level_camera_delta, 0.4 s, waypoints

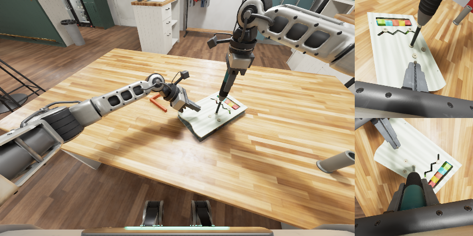R 185 267 387, 0 100 1, 17 -1 99, 34. L 85 374 370, 80 61 1, 10 -11 -99, 2. Base. Head 0 50. Camera 464, 0 77 64, 100 0 0

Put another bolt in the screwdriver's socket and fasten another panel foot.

R500506500499500500466 L522533500512511495498 B500500500 E500500
